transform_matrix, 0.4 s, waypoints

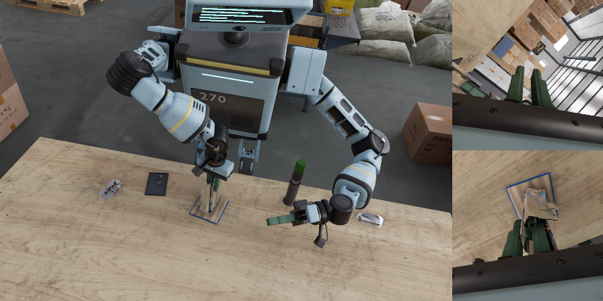R 359 13 140, 1 0 -100, -29 -96 0, 14. L 513 214 212, 37 -93 -10, 50 11 86, 13. Base. Camera 1119 129 1007, -73 -8 -67, -18 98 8
right matrix: 0.958 -0.286 0.006 0.359 -0.286 -0.958 -0.004 0.013 0.007 0.002 -1.000 0.140; gripper: 0.014
left matrix: 0.786 0.499 0.365 0.513 0.362 0.108 -0.926 0.214 -0.502 0.860 -0.096 0.212; gripper: 0.013
base: 0.000 0.000 0.000

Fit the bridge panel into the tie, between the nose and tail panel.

right matrix: 0.961 -0.278 0.006 0.359 -0.278 -0.961 -0.004 0.011 0.007 0.002 -1.000 0.140; gripper: 0.008
left matrix: 0.784 0.501 0.366 0.513 0.362 0.110 -0.926 0.214 -0.504 0.858 -0.095 0.212
